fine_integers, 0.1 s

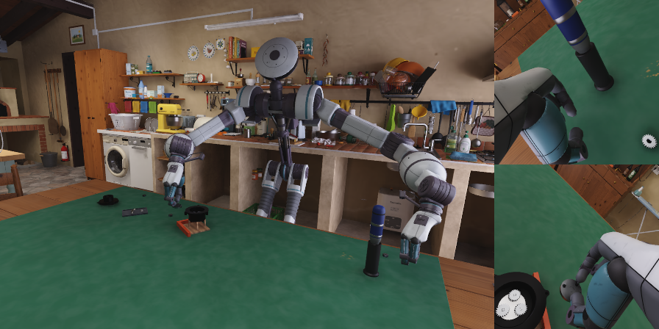R 829 -123 120, 1 -3 -100, 94 33 0, 10, tips 23 35 134, 26 77 136, 9 56 79. L 675 734 42, 0 0 -100, -97 26 0, 11, tips 24 -36 133, 26 -81 135, 8 -54 93. Base. Camera 1669 665 531, -86 -46 -21, -48 88 2
82931,-12319,11987,18033,25439,-235,1042,2309,3536,13391,2636,7684,13608,889,5551,7889,67516,73393,4155,19093,-24928,53,1109,2392,-3580,13303,2586,-8062,13520,836,-5397,9293,0,0,0

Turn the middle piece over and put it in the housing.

80344,-10587,11799,17800,24880,-840,0,2608,5036,12691,2926,6145,12809,890,5529,7909,67495,73403,4161,19094,-24928,58,1175,2415,-3514,13357,2589,-8105,13522,833,-5406,9330,-10,0,1
